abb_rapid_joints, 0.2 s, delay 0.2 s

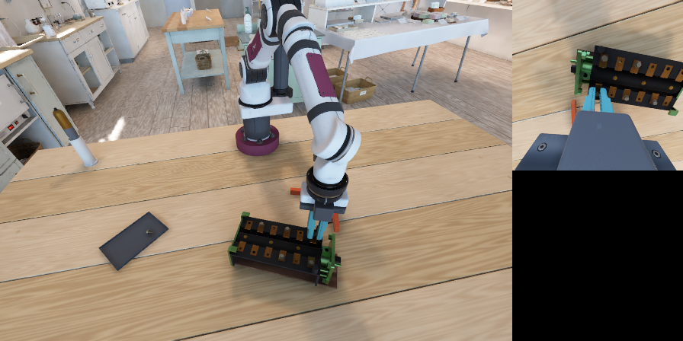R joints -5 49 74 -18 66 7, 495 41 91, 0 0 -100, -35 -94 0, 8. Camera 762 -117 539, -74 10 -66, 17 98 -4
MoveAbsJ [-4.8,49.3,74.2,-18.2,66.3,7.0], vmax, fine, tool0;
g_MoveTo 8.1;

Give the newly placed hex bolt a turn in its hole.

MoveAbsJ [-4.9,49.4,74.4,-18.1,65.9,0.3], vmax, fine, tool0;
g_MoveTo 5.3;
